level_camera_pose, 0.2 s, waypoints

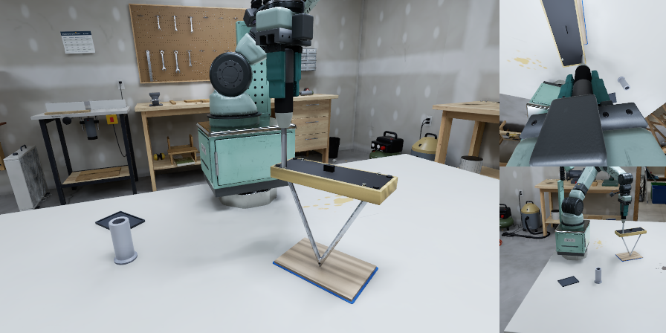R 60 23 513, 0 100 -1, -67 -1 -74, 33. Camera 370, -1 30 95, 100 4 0
R515506378500600499433499426033

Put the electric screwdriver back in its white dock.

R509500379500600500433499426000
